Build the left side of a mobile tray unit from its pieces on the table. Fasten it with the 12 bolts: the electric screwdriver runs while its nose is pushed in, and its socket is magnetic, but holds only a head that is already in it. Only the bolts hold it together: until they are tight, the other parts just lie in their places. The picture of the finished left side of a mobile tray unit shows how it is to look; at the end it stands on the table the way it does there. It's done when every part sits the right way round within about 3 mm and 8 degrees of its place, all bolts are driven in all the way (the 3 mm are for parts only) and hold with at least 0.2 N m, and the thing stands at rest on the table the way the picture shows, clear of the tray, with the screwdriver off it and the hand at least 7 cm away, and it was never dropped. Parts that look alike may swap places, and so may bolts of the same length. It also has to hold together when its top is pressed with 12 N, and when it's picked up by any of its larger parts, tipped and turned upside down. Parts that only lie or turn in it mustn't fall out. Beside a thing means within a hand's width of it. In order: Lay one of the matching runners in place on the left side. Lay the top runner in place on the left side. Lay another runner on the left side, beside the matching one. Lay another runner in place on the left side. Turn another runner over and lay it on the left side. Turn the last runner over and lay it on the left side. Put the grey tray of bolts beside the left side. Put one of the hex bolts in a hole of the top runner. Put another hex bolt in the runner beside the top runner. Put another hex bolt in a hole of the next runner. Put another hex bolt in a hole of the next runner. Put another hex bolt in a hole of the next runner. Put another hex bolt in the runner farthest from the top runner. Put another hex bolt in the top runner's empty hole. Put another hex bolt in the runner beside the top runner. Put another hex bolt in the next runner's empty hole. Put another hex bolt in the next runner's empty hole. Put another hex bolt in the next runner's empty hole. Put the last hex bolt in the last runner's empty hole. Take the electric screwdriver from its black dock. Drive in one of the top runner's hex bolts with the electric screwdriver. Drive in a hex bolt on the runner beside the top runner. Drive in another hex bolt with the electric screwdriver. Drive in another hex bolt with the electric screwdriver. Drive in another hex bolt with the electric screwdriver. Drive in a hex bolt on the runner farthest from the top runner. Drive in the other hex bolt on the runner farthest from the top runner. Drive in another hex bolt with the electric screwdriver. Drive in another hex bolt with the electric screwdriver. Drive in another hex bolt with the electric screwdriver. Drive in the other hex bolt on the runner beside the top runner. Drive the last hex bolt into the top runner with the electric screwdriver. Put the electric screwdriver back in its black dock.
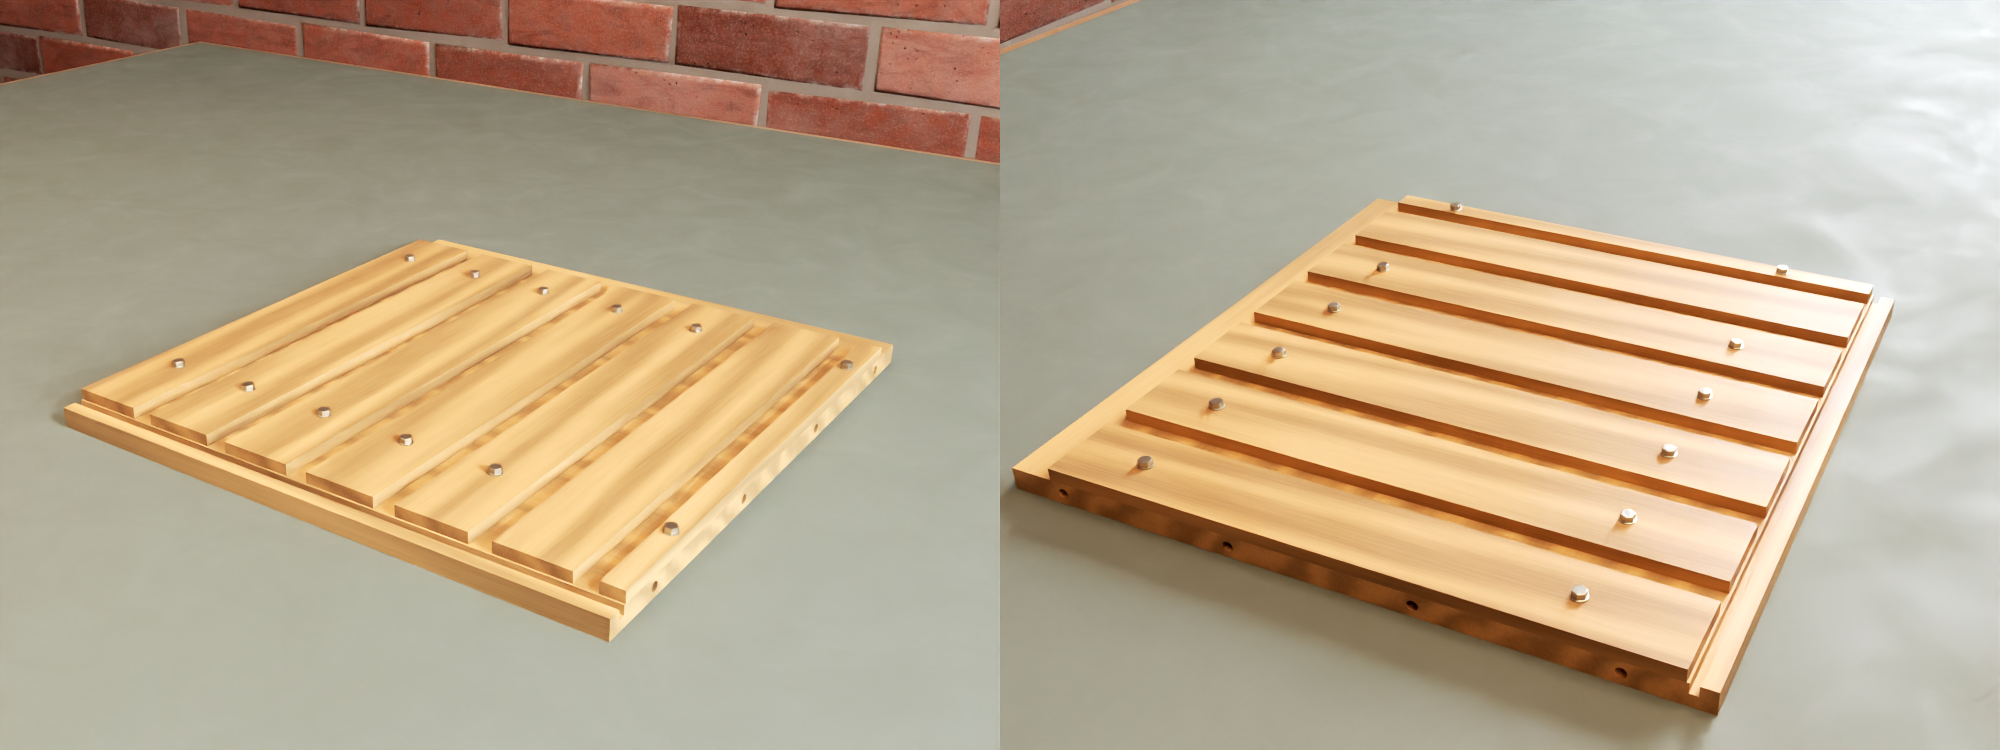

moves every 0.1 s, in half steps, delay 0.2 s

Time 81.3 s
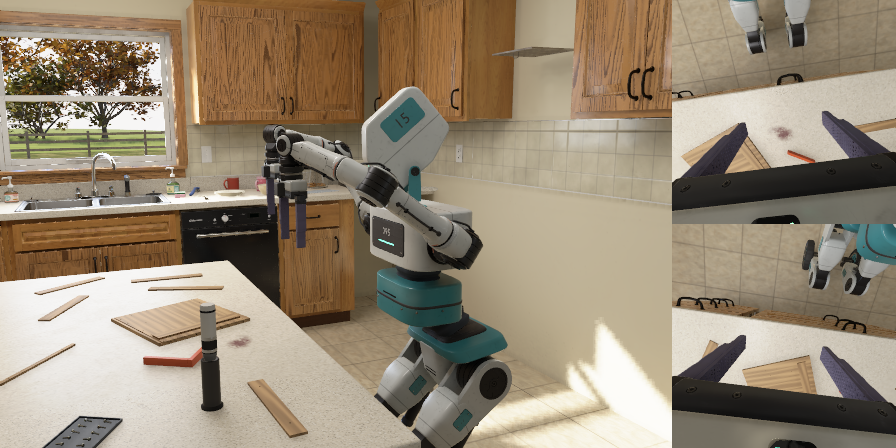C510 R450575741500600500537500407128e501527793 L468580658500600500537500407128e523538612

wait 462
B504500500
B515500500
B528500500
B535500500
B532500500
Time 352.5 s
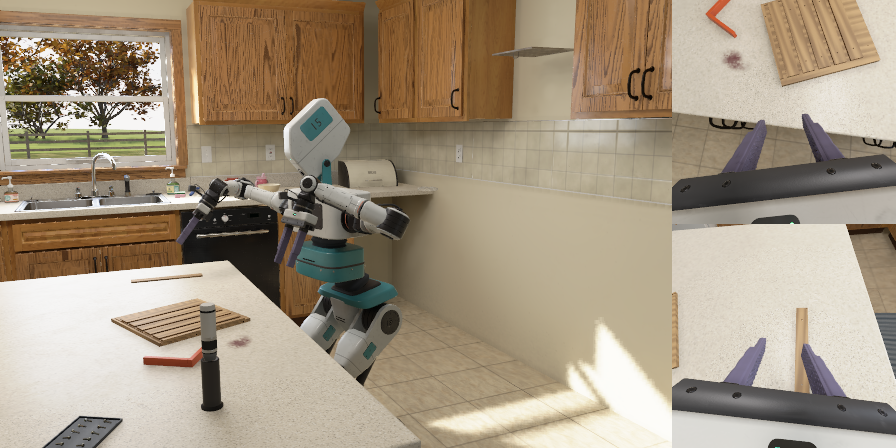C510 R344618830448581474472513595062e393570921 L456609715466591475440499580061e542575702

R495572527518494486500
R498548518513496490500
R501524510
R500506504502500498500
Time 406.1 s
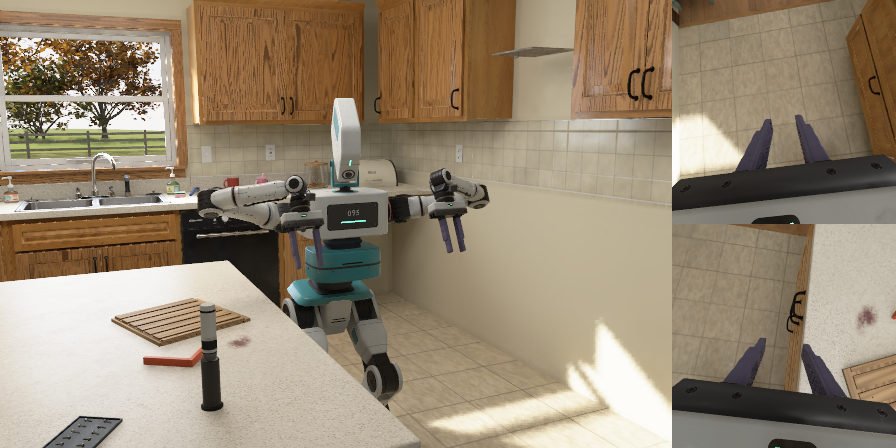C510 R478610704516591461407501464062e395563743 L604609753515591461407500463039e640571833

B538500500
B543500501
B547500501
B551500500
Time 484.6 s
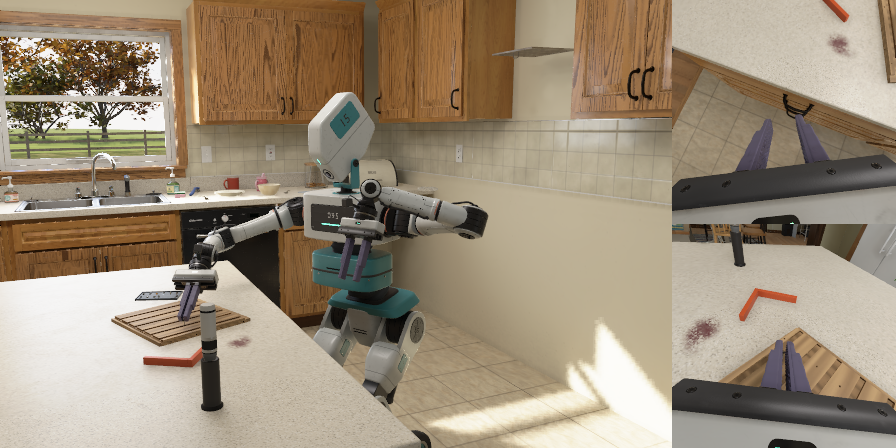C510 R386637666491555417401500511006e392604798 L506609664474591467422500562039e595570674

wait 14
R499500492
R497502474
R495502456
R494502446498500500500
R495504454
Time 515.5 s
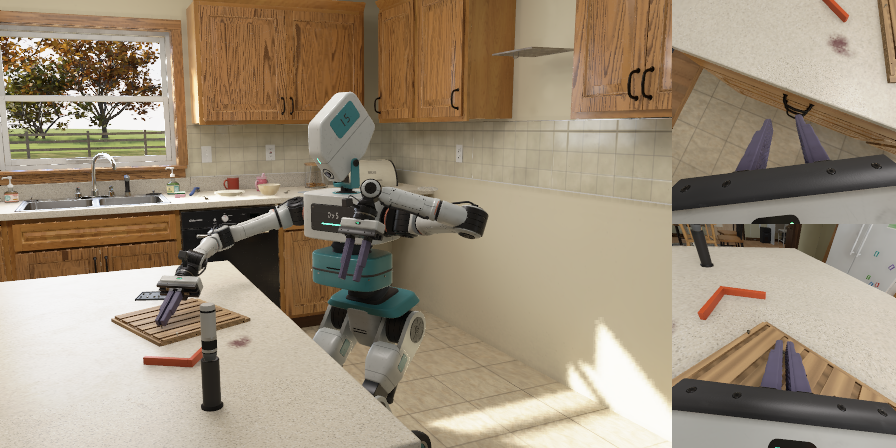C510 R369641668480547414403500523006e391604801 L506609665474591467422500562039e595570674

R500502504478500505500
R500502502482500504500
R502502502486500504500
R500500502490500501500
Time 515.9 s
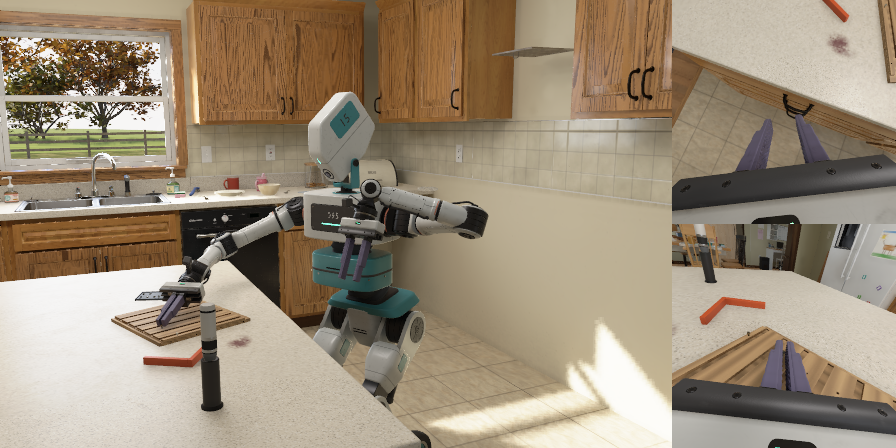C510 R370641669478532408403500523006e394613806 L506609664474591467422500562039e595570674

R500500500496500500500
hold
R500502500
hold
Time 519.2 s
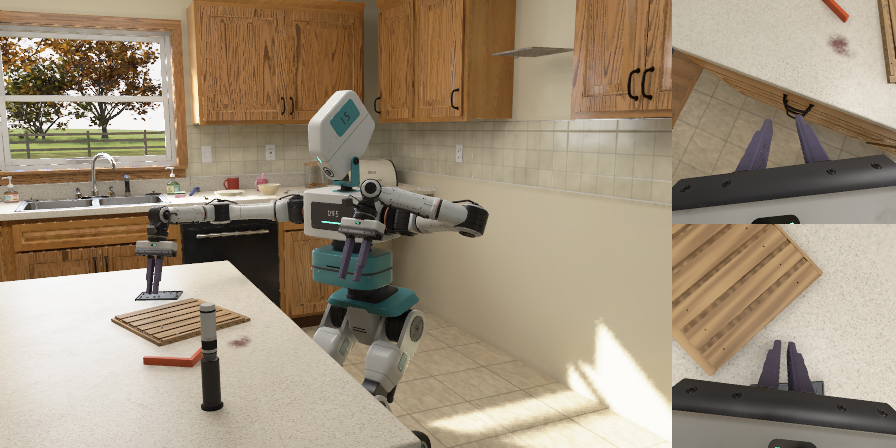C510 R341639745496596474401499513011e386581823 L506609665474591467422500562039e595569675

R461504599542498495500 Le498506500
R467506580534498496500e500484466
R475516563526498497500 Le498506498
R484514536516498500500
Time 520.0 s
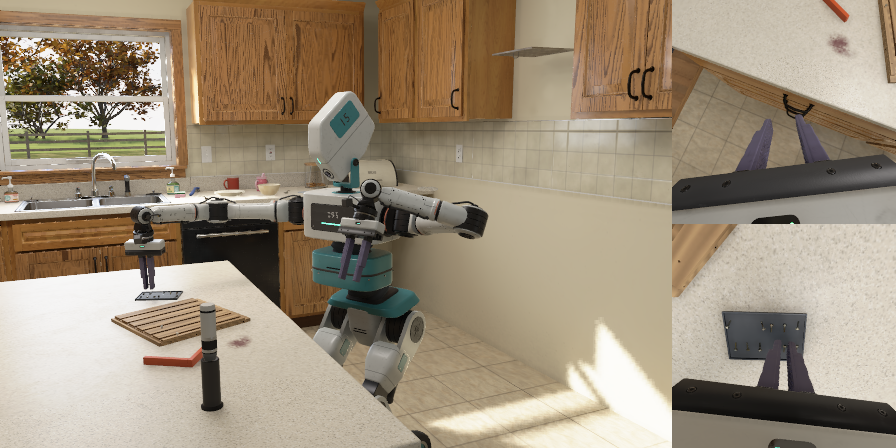C510 R331643771501600508400500509011e386580815 L506609664474591467421500562039e595570674

hold
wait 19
R500502500
R500508500
R500514500
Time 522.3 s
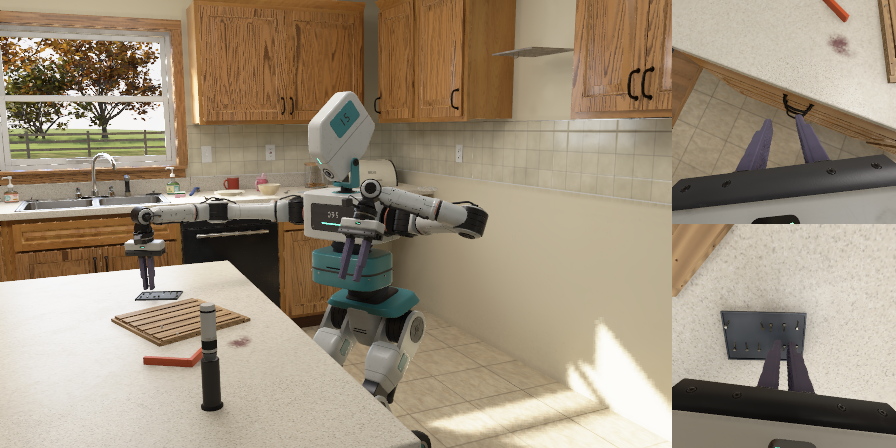C510 R331643771501600508400500509011e386580815 L506609664474591467422500562039e595570674

R498520500
R498520498
R500516498
R500512500
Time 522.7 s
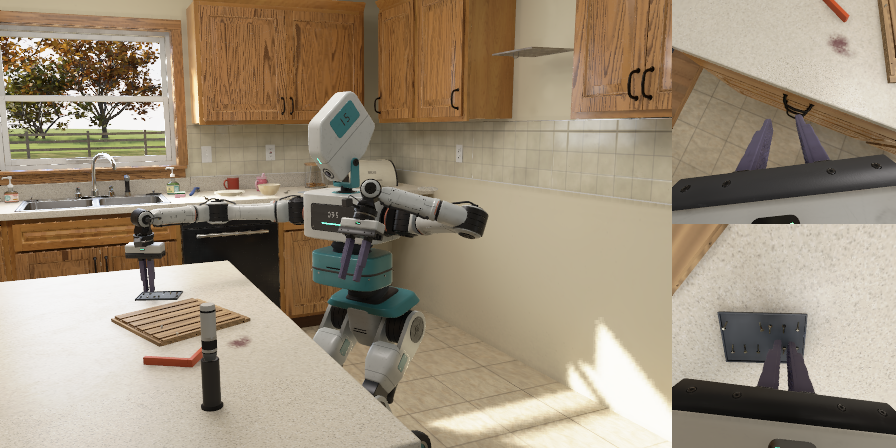C510 R330646771501600509400500509011e386581815 L506609664474591467422500562039e595570674

R500508500
R500504500
hold
R500502500500500498489
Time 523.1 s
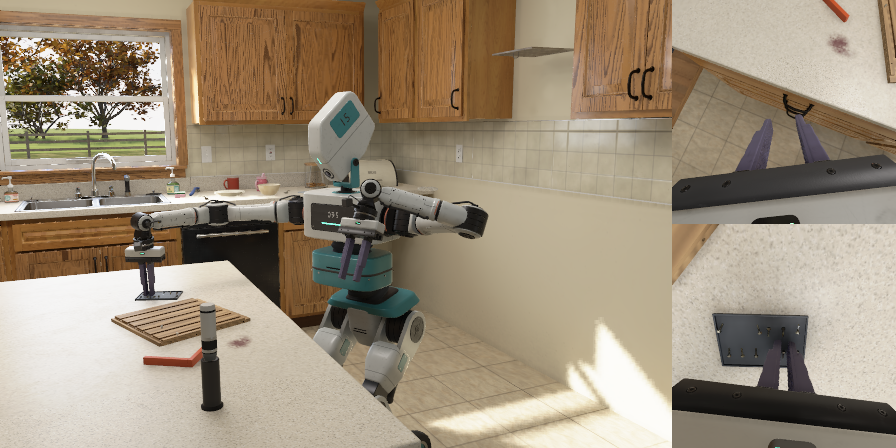C510 R331648771501600509400500509011e386582815 L506609664474591467422500562039e595570674

hold
hold
hold
hold
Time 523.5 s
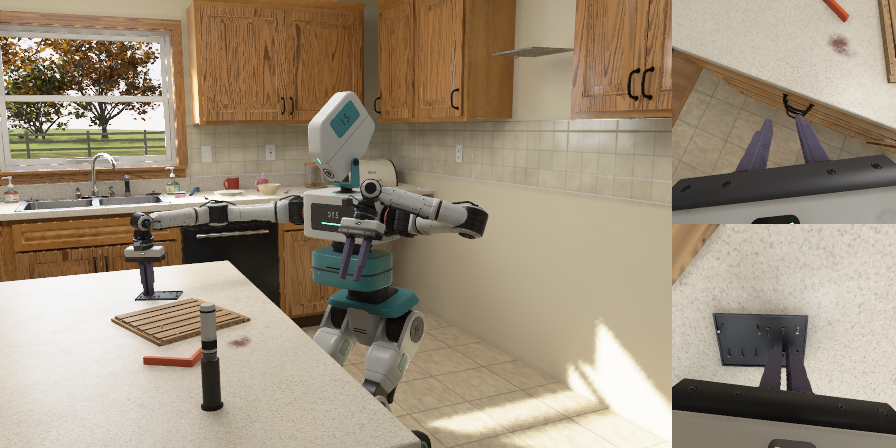C510 R330648771501600508400501509006e386582814 L506609664474591467422500562039e595570674

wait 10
R500500500
R500492500
R500478496
R506464481494496503500
R516462462486494504500
R525470435474490503500e499488528
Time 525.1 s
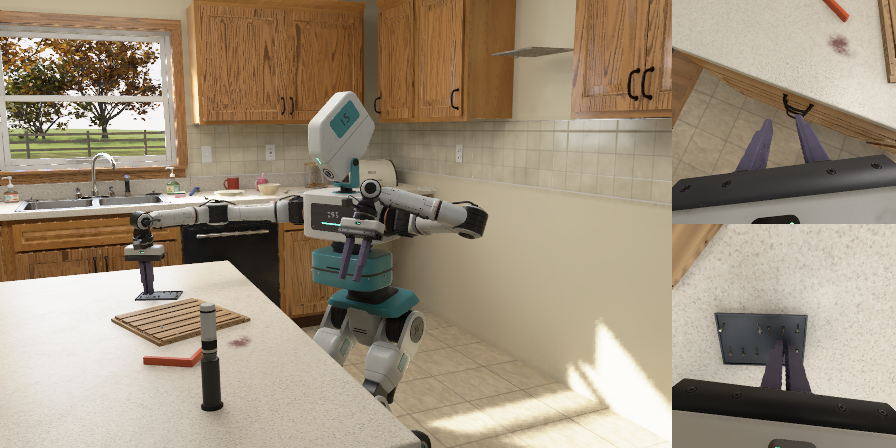C510 R331645770501600508400500509006e386580815 L506609664474591467421500562039e595570674

R532480412464486504500
R539486401460486505500
R542490396456488503500
R542490394456490501500
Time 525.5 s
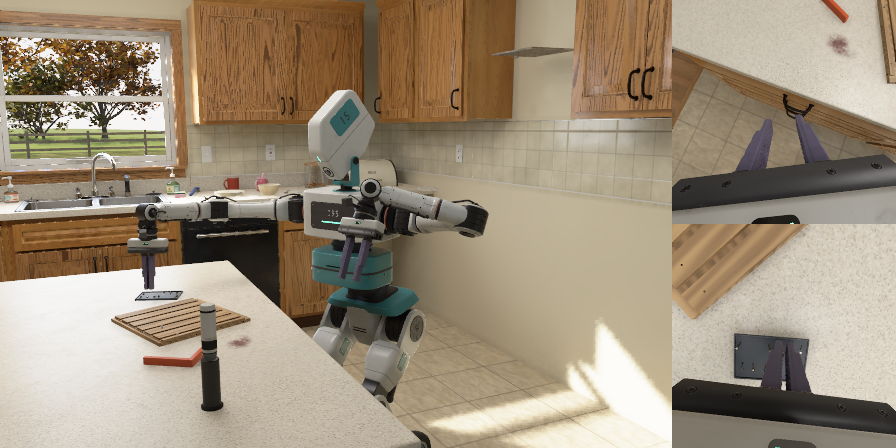C510 R337639754497599487400497500006e386580821 L506609664474591467422500562039e595569675

R542490392456492499500
R544490392453494497500
R544488394453496497500
R542486396455498495500
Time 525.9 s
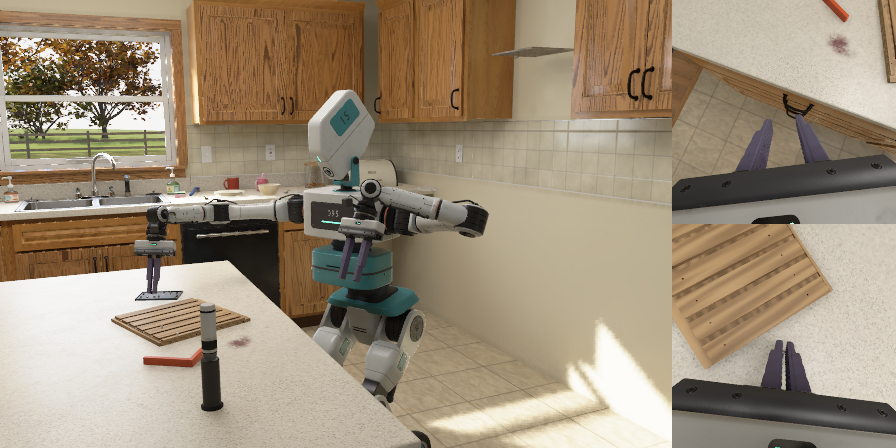C510 R346637730498589455400495494006e387584824 L506609664474591467422500562039e595569675

R542486396455498493500
R542490398457500491500e500528486
R539494407461502492500
R528502426471502495500
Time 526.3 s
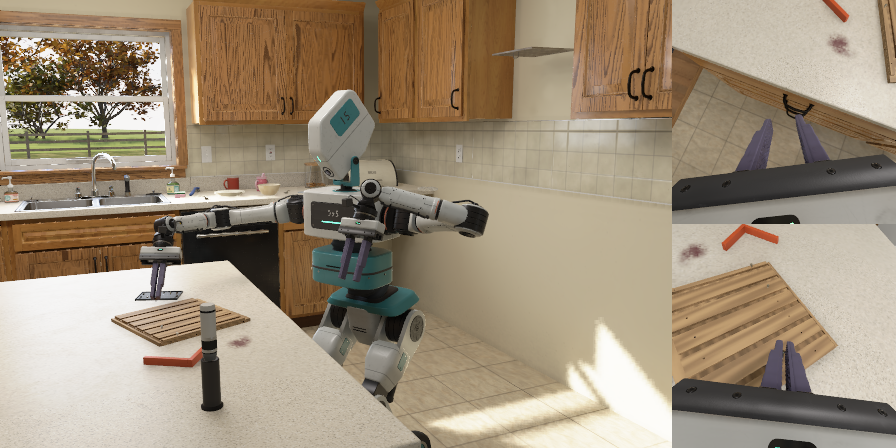C510 R356634707503569428400497494006e387590822 L506609664474591467421500562039e595570674

R514512448483502496500
R507520471492500497500
R502516486
R500508496
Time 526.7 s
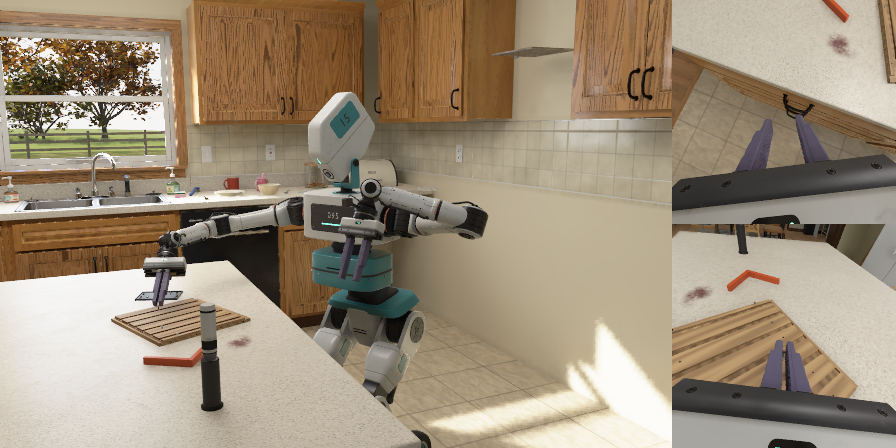C510 R361635692504555417400501495006e388596817 L506609664474591467421500562039e595570674

hold
hold
hold
hold
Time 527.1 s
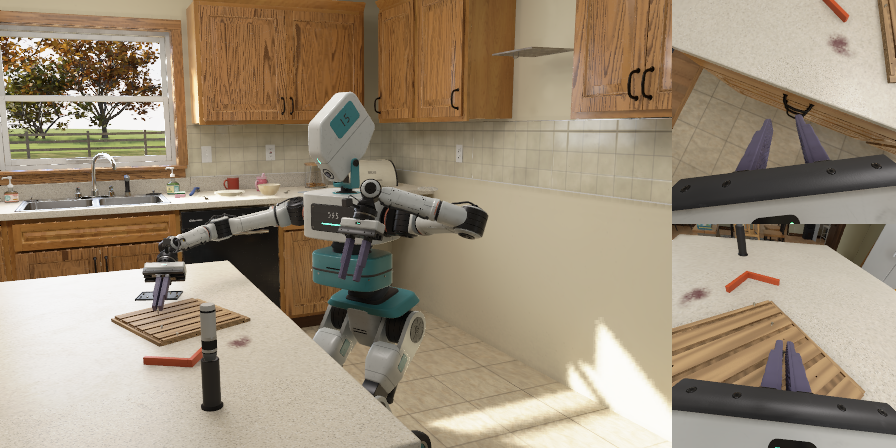C510 R361637691504555416400501495006e388597817 L506609664474591467422500562039e595570674

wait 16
R500502486
R502504468
R503504453
R502504447498502500500
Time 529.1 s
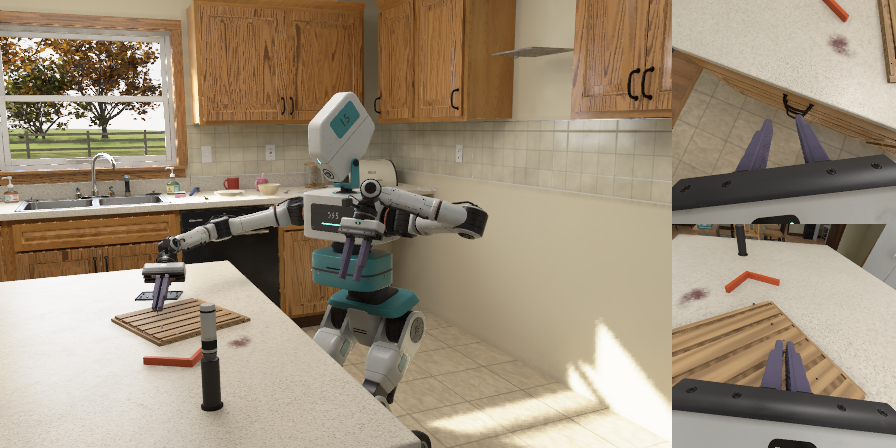C510 R361637688505555416400501495006e388597813 L506609664474591467421500562039e595570674

R503508457
R501510476
R501508488
R501510492
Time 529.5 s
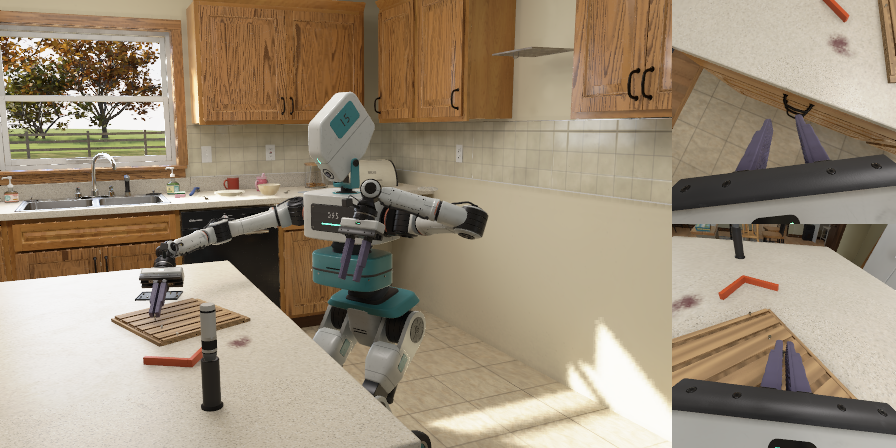C510 R362639679504554416400501496006e389598804 L506609664474591467421500562039e595570674

R499508494
R500506498
R500504498
hold
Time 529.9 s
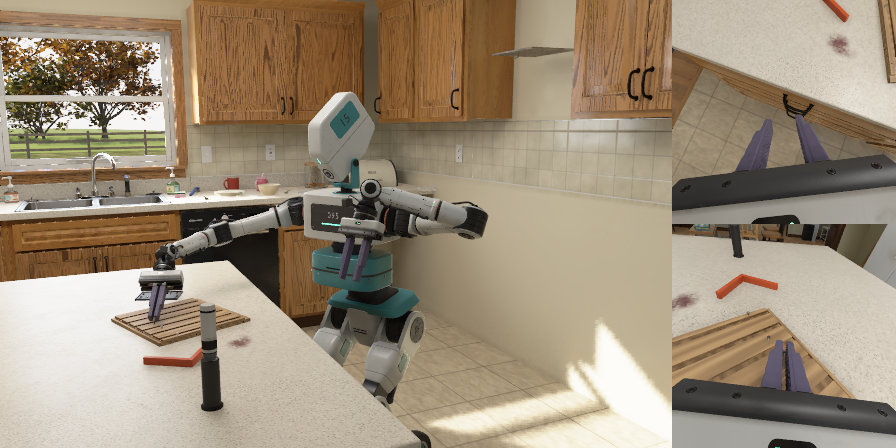C510 R362640677504554416400501496006e390599803 L506609664474591467422500562039e595570674

R502502496498500500500
hold
R500502498494500501500
R500500498490498499500
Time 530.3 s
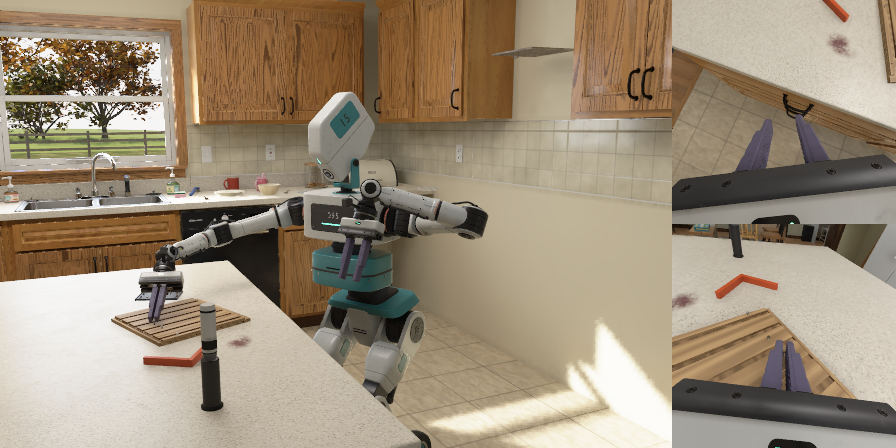C510 R362641677504553415400500496006e390600803 L506609665474591467422500562039e595570674

R502500500484498498500
R502500502478500499500
R502502504476500499500
R500502504478500499500
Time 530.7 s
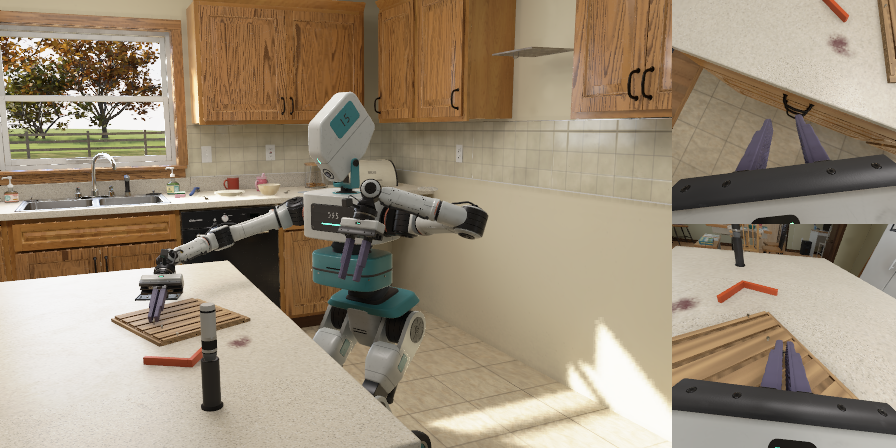C510 R362641677504543410400500495006e391606806 L506609665474591467422500562039e595570674

R500502502482500498500
R500502502486500500500
R500502502492500499500
hold
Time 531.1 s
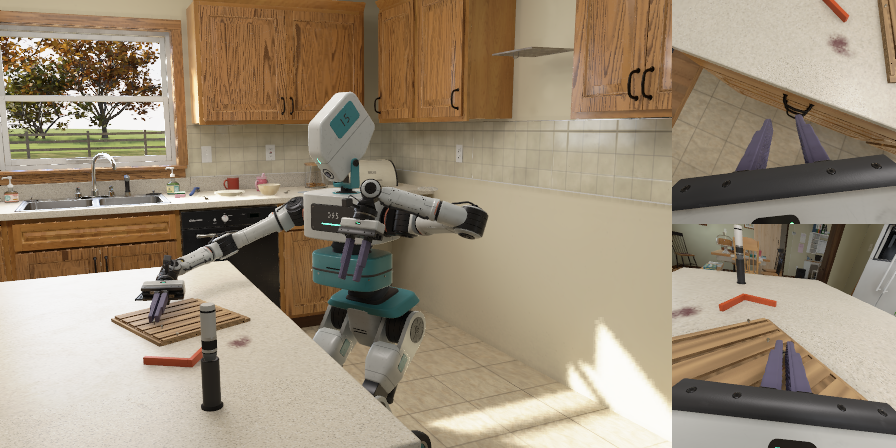C510 R362641678505530405400500495006e394614809 L506609664474591467422500562039e595570674

hold
hold
hold
hold
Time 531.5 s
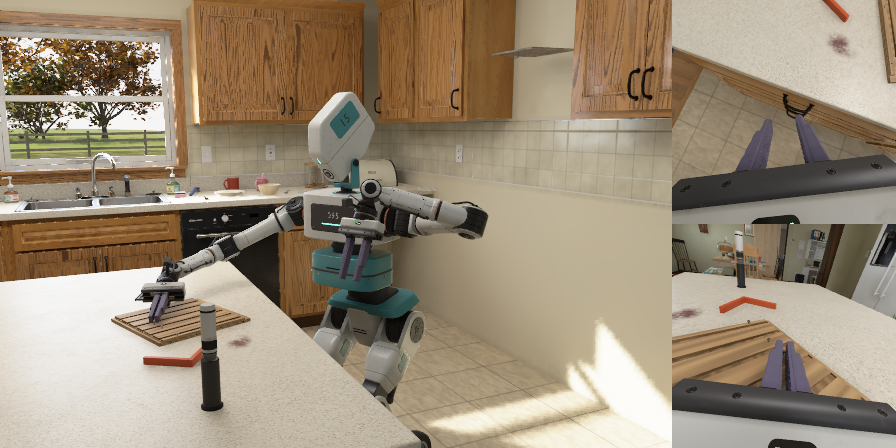C510 R362641678505528404400501495006e394615809 L506609664474591467421500562039e595570674

hold
hold
hold
hold
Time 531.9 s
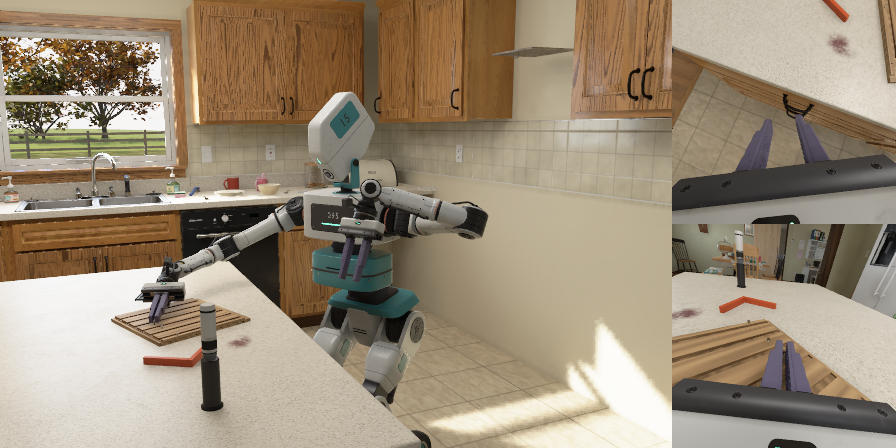C510 R362641678505528404400501495006e394615809 L506609664474591467422500562039e595570674

hold
hold
R500500500500500500515
R500500500500500500508
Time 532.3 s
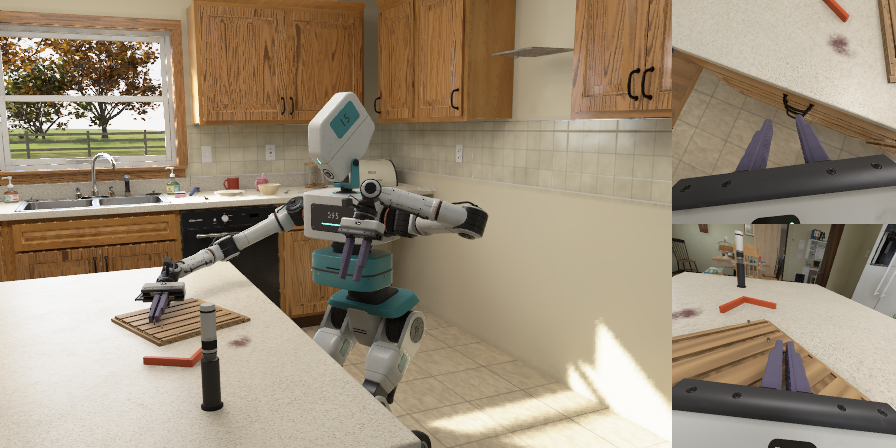C510 R362641678505528404400501495006e394615809 L506609664474591467422500562039e595570674

hold
hold
hold
hold
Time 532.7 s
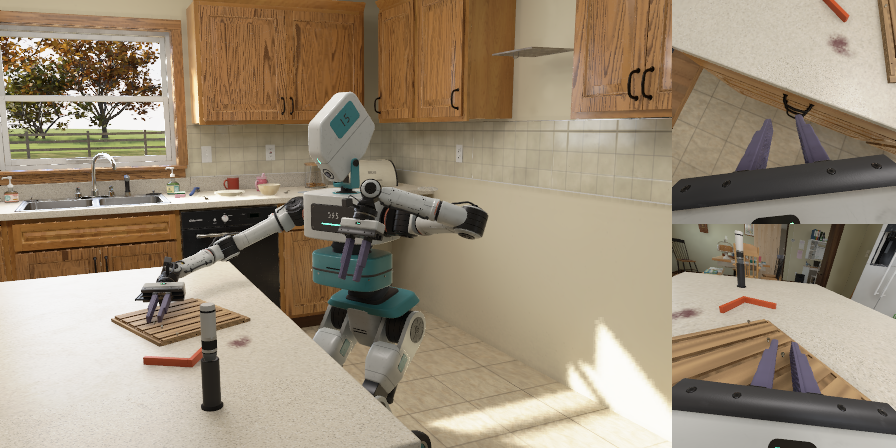C510 R362641678505528404400501495016e394615809 L506609664474591467422500562039e595570674

hold
R500494500
R500484502
R501474508505502489500
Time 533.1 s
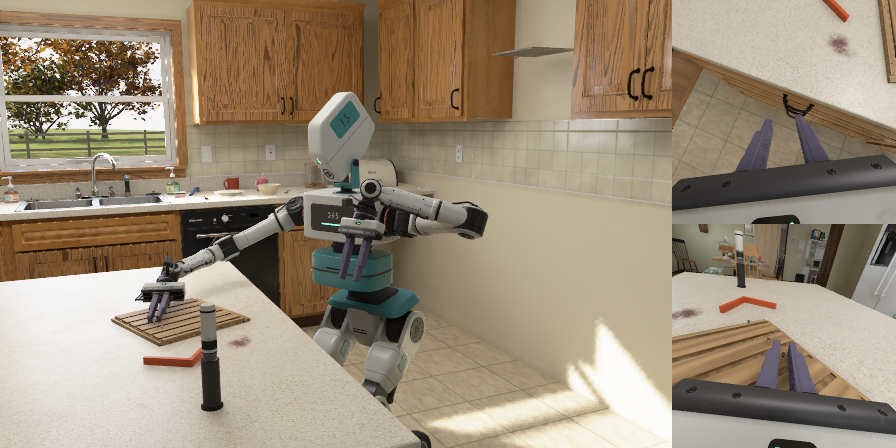C510 R362641678505528404400501495014e394614809 L506609664474591467422500562039e595570674

R504470516513504474500
R503478528521508459500
R503492540530514444500
R500502550535520438500
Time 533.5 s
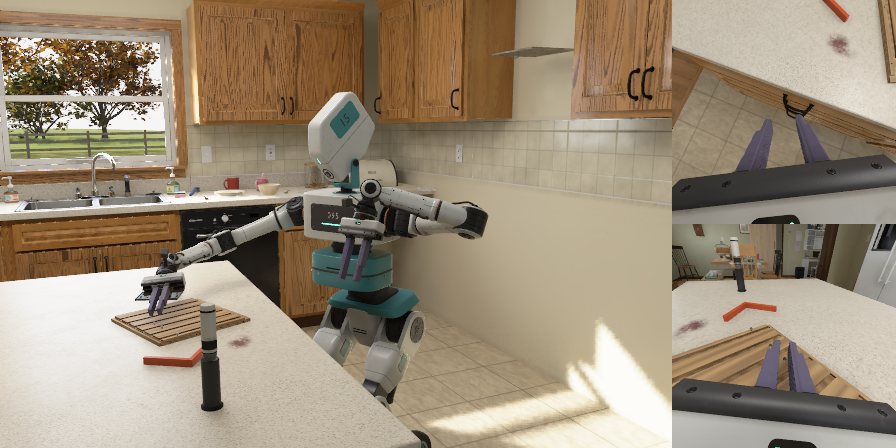C510 R362635682507536407402519500014e391606812 L506609664474591467421500562039e595570674

R495506557539526435503
R487508564541534439500
R484506568542538443497
R480506573540544445500
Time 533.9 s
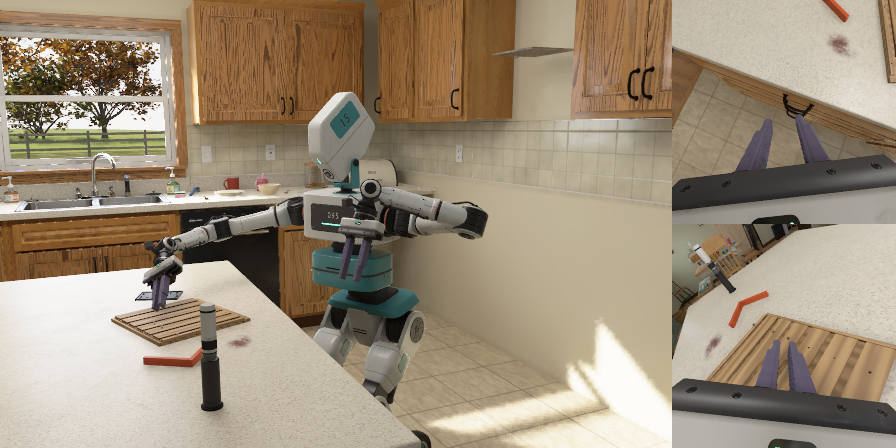C510 R361636694511556418424558529014e387594817 L506609664474591467421500562039e595570674

R475508577538550449500
R473508580537554453500
R473506582537556455500
R474504584536558460500
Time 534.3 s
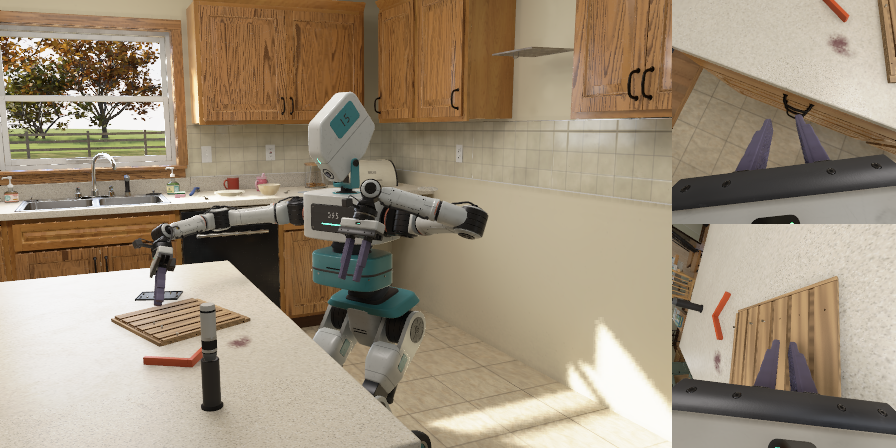C510 R356638712509574433469566568011e387586822 L506609664474591467422500562039e595570674

R472502586534562462500
R474502588534566466500
R474504590533568470500e503474524
R476504591529570472500
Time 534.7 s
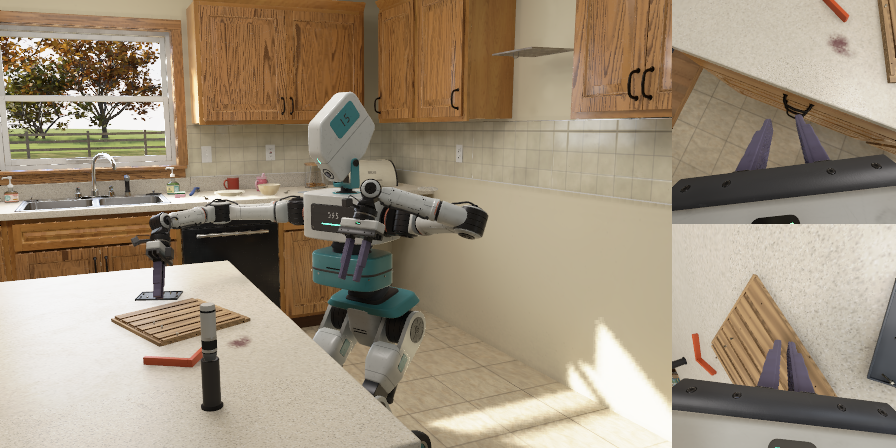C510 R350638731505587451524547585011e387581828 L506609664474591467422500562039e595570674

R478502591529570474500
R480502591527572477500
R480500591526574481500
R485500592526574483500
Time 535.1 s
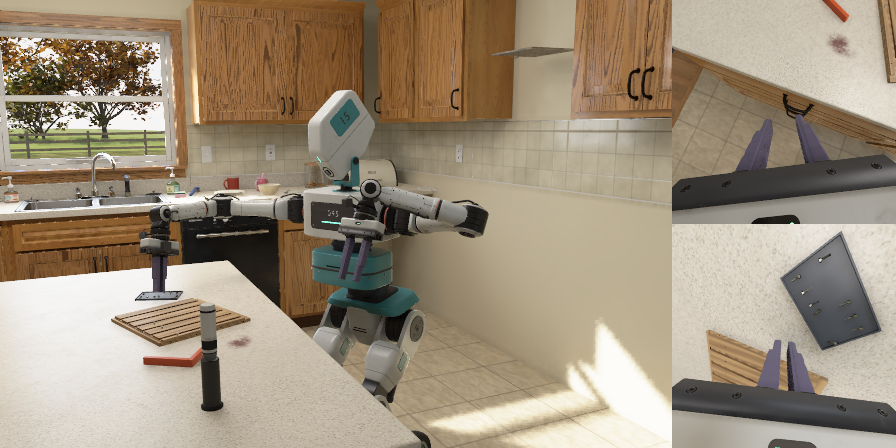C510 R346639752502595469573520565011e388577834 L506609664474591467422500562039e595569674

R489502592524574485500
R491508578521564489500
R493514561517550492500
R496516539511534495500
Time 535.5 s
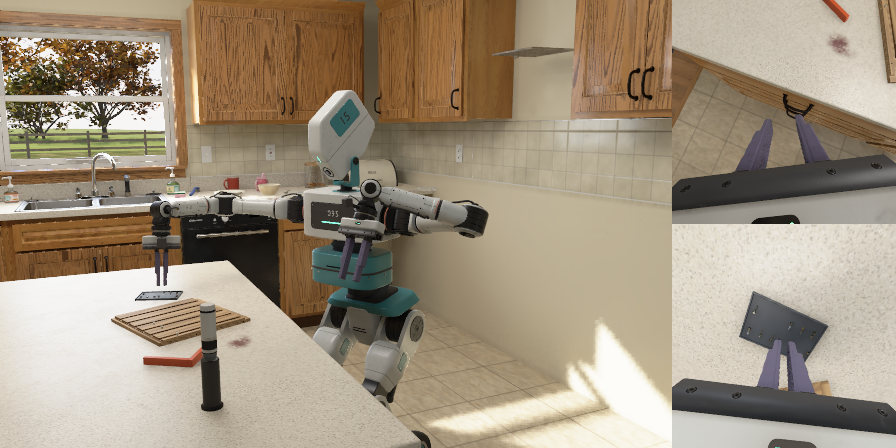C510 R343640771500599486598503519011e390577839 L506609665474591467422500562039e595569674

R498518518506516497500
R501512506
R500504500
R500500498500500500500
